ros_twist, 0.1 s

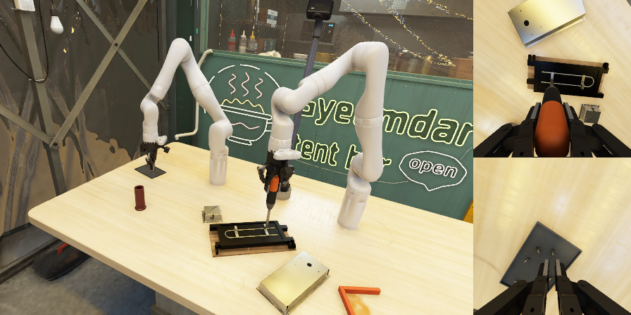R 182 -660 811, 0 0 -100, 92 40 0, 8. L 341 42 999, 0 0 -100, 68 -74 0, 35. Camera 1173 251 1484, -83 -36 -42, -43 90 8

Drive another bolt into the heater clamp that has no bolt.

right_twist: {linear: {x: 0.000, y: 0.000, z: -0.020}, angular: {x: 0.00, y: 0.00, z: 0.00}}
right_gripper: {position: 0.009}
left_twist: {linear: {x: 0.000, y: 0.000, z: -0.010}, angular: {x: 0.00, y: 0.00, z: 0.00}}
left_gripper: {position: 0.025}
